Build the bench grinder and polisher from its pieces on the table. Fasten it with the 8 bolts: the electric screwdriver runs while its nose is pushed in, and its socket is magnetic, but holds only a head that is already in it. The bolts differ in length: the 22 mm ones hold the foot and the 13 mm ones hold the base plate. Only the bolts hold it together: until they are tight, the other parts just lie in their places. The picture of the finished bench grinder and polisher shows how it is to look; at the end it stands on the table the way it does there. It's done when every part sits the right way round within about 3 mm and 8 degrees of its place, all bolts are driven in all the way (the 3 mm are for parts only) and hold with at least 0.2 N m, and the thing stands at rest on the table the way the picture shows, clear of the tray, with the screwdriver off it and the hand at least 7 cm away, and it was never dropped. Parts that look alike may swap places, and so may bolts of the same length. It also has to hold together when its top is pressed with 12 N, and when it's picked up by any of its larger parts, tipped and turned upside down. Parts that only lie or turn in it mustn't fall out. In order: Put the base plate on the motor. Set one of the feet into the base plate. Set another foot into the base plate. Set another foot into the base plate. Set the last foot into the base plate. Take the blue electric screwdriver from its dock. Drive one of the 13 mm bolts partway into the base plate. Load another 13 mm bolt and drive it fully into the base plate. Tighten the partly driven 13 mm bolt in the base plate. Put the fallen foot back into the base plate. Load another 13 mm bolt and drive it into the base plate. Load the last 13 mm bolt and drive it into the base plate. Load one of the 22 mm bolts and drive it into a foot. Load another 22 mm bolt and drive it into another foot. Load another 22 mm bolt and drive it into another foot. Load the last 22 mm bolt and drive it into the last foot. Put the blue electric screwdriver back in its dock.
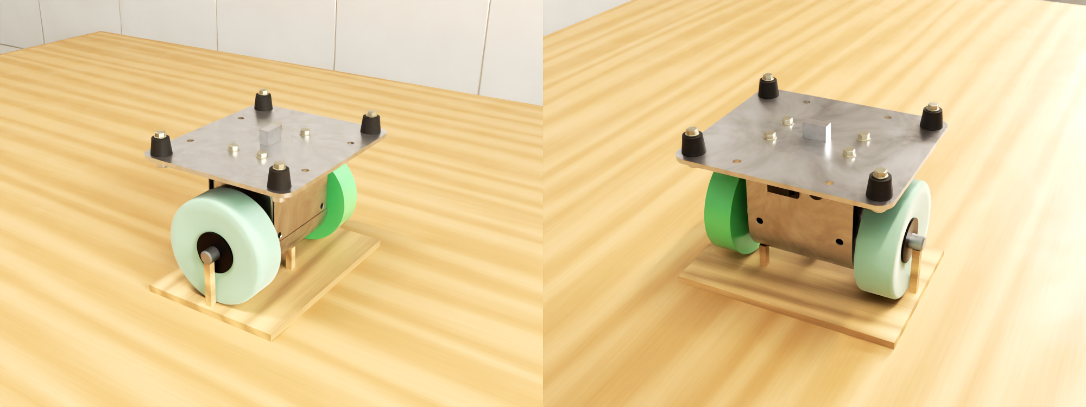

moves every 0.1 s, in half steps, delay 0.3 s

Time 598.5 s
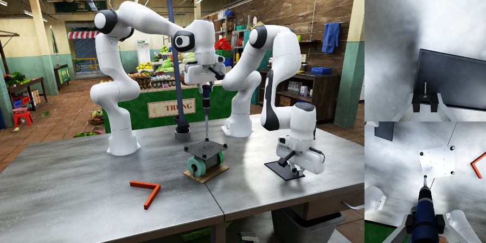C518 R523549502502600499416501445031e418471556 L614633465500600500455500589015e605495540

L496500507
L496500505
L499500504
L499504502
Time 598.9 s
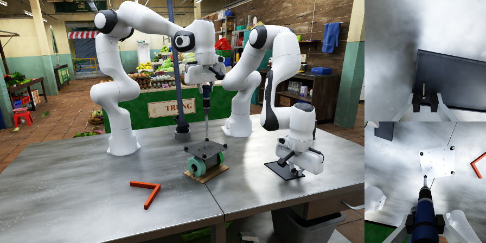C518 R523549502502600499416501446031e418471556 L613633466500600501455500589015e605495539

L502504501
L500504500
L500504500
hold
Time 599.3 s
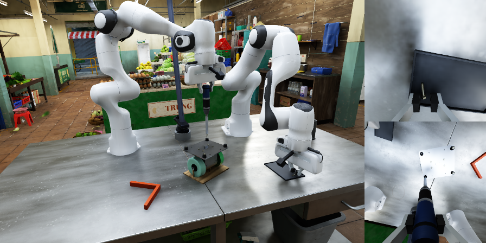C518 R523549502502600499416501446031e418471556 L613633467500600500455500589015e605495540

hold
L500500500500500500485
hold
hold
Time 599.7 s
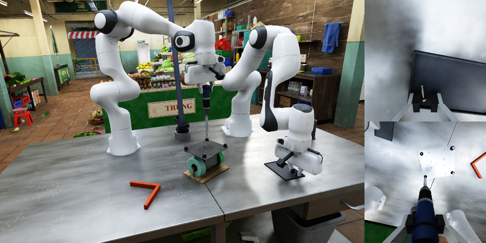C518 R523549502502600499416501446031e418471556 L613634467500600500455500589015e605495539

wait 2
L502498501
L502496501
L504496501
L503498503
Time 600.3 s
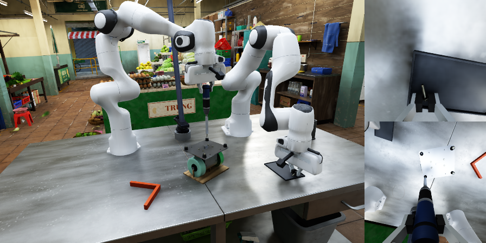C518 R523549502502600499416501446031e418471556 L613634467500600501455500589008e605495539

L503500503
hold
L500502500
L500504500500500500515
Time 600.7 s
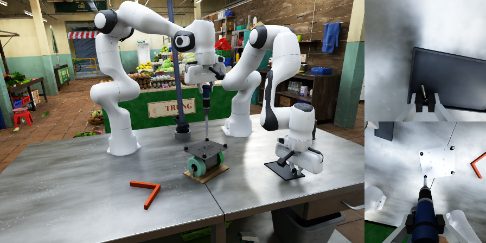C518 R523549502502600499416501446031e418471556 L614633467500600501455500589008e605495540

L500504500500500500504
hold
hold
hold
hold
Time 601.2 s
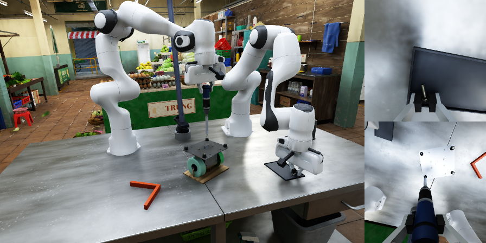C518 R523549502502600499416501446031e418471556 L614634467500600500455500589018e605495539

hold
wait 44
R500502500 L498500499500498500500
R500498500 L494498498500494500500
R500496500 L491498495500488500500
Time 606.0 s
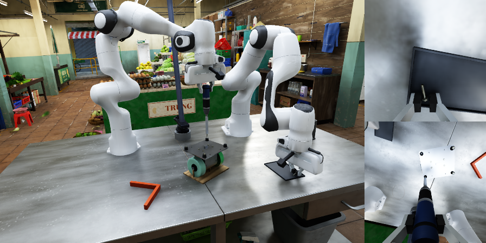C518 R523549502502600499416501446031e418471556 L614634467500600500455500589012e605495539

R498496501 L488498492500482500500
L488500492500482500500
R500500500 L490498493500488500500
R501502498 L495498496500492500500
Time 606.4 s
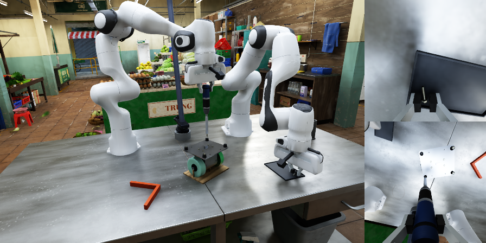C518 R523549502501600499416501446031e418471556 L612634467500600500449500586012e604495539

R501504498 L499500498
R500502500 L498502499
hold
L498502499
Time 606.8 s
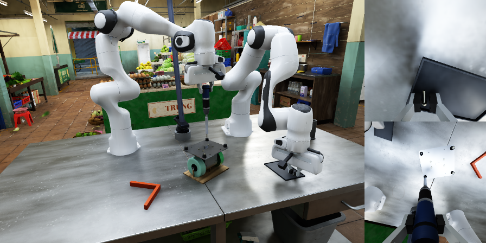C518 R523549502502600499416501445031e418471556 L611634465500600501441500581012e603495539

L500502500500500500488
hold
hold
hold
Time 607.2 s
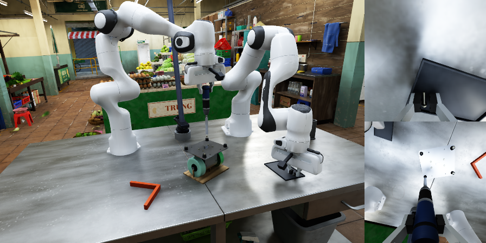C518 R523550502502600499416501446031e418471556 L610634465500600501442500581012e603496538

hold
hold
hold
hold
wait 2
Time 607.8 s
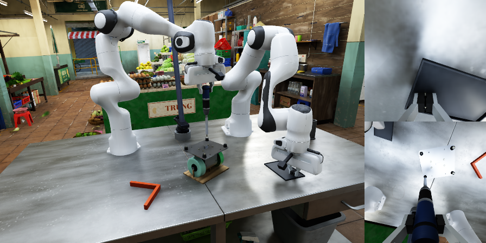C518 R523550502502600499416501446031e418471556 L610634465500600501441500581002e603496538

hold
hold
hold
hold
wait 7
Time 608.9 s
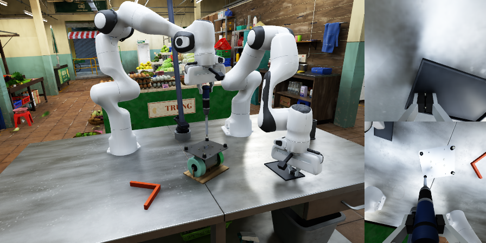C518 R523550502502600499416501446031e418471556 L610634465500600501441500581002e603496538

hold
hold
hold
hold
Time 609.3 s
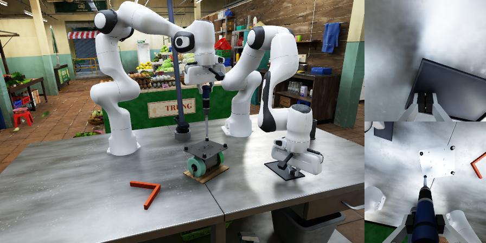C518 R523550502502600499416501446031e418471556 L610634465500600501441500581002e603496538

hold
hold
hold
hold
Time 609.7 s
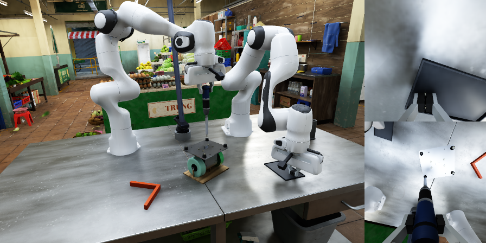C518 R523550502502600499416501446031e418471556 L610634465500600501441500581002e603496538

hold
hold
hold
hold
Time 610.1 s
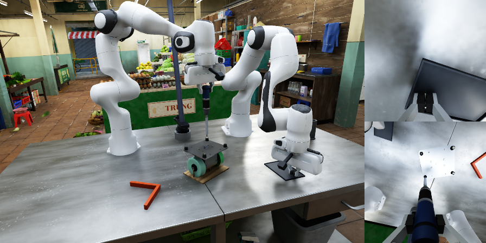C518 R523550502502600499416501446031e418471556 L610634465500600501441500581003e603496538

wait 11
R500502500
R500508500
R500510500
R500510500
R500508500
R499508502
R499506502
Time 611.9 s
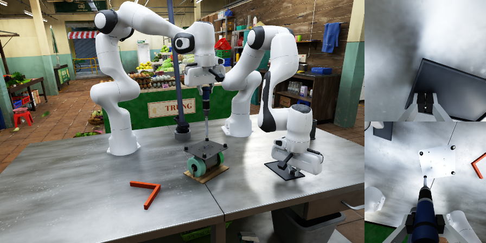C518 R523551502502600499416501446031e418471556 L610634465500600501441500581003e603496538

hold
hold
hold
hold
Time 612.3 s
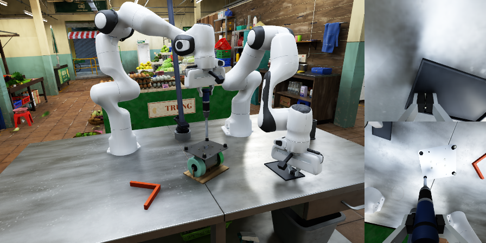C518 R523553502502600499416501446031e418471555 L610634465500600501441500581003e603496538

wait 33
R500502500 L500498500
R500508500 L500488500
R500512500 L500476500
R500516500 L499454502499498502500
R500516500 L497438503499492502500
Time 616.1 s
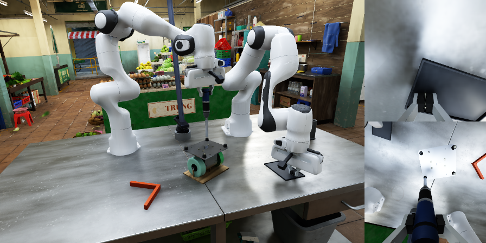C518 R523553502502600499416501446031e418471556 L610634465500600501441499581003e603496538

L494436505498480506500
R500516500 L489448507500470508500
L491464508499464510500
L489478507501464511500
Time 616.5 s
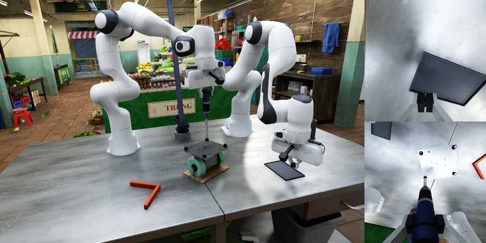C518 R523554502501600499416501446031e419471555 L610623466499600499438500578003e601490544

L489488509501464511500
L489488509501464511500
L489488507501464511500
L489488507503464511500
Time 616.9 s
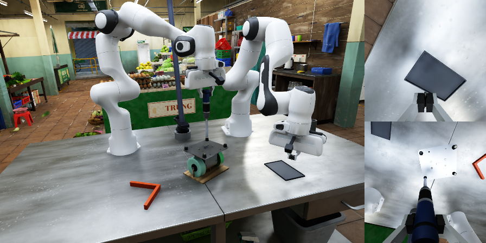C518 R523554502501600499416501446031e419471555 L608616467492600498420495559003e600485550

L489490509505466512500
R499516502 L489488509505466512500
L489488507505464512500
L489490507505464512500
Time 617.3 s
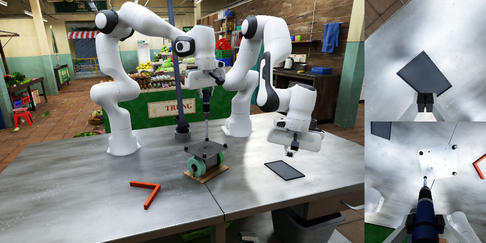C518 R523554502501600499416501446031e419471555 L605614470484599496407487535003e599483553

L489488507505466512500
L489488509505466512500
R500516500 L489490509507466512500
L489490509509466513500
